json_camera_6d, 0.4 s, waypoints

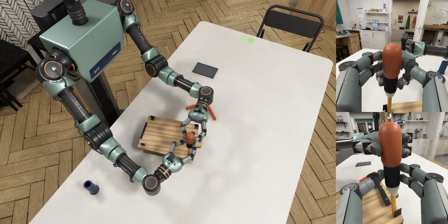R 92 141 969, 66 -63 40, 75 52 -41, 22, tips 0 -20 145, 12 20 146, -12 20 146. L 95 107 935, -37 78 -50, -93 -28 24, 27, tips 0 22 145, 12 -22 146, -12 -22 146. Base. Camera 1088, -5 -56 -83
{"right": {"position": [0.092, 0.141, 0.969], "rotation": [-0.050, -0.572, -0.819, 0.747, 0.523, -0.411], "gripper": 0.022, "thumb": [0.000, -0.020, 0.145], "index": [0.012, 0.020, 0.146], "middle": [-0.012, 0.020, 0.146]}, "left": {"position": [0.095, 0.107, 0.935], "rotation": [-0.052, -0.554, -0.831, -0.929, -0.279, 0.245], "gripper": 0.027, "thumb": [0.000, 0.022, 0.145], "index": [0.012, -0.022, 0.146], "middle": [-0.012, -0.022, 0.146]}, "base": [0.000, 0.000, 0.000]}

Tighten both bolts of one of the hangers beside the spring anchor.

{"right": {"position": [0.091, 0.140, 0.967], "rotation": [-0.044, -0.572, -0.819, 0.747, 0.526, -0.407], "gripper": 0.008, "thumb": [0.000, 0.011, 0.128], "index": [0.012, -0.007, 0.135], "middle": [-0.012, -0.008, 0.134]}, "left": {"position": [0.095, 0.106, 0.934], "rotation": [-0.052, -0.552, -0.833, -0.928, -0.281, 0.244], "gripper": 0.012, "thumb": [0.000, -0.010, 0.130], "index": [0.012, 0.005, 0.134], "middle": [-0.012, 0.003, 0.135]}, "base": [0.000, 0.000, 0.000]}
